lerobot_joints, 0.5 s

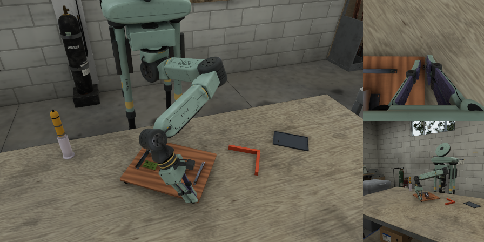R joints -32 107 105 94 103 87 -116, 828 -18 43, 31 41 -86, 80 -60 0, 14. Torso joints 588. Base. Camera 1392 -207 779, -78 22 -58, 28 96 -1
{"j1.pos": -32.5, "j2.pos": 106.6, "j3.pos": 104.8, "j4.pos": 94.5, "j5.pos": 102.8, "j6.pos": 87.1, "j7.pos": -115.7, "grip.pos": 11, "t1.pos": 587.7, "forward.pos": 0.0, "left.pos": 0.0, "turn_left.pos": 0.0}

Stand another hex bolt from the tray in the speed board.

{"j1.pos": -23.0, "j2.pos": 108.6, "j3.pos": 116.0, "j4.pos": 99.7, "j5.pos": 117.2, "j6.pos": 95.7, "j7.pos": -130.6, "grip.pos": 11, "t1.pos": 587.7, "forward.pos": 0.0, "left.pos": 0.0, "turn_left.pos": 0.0}
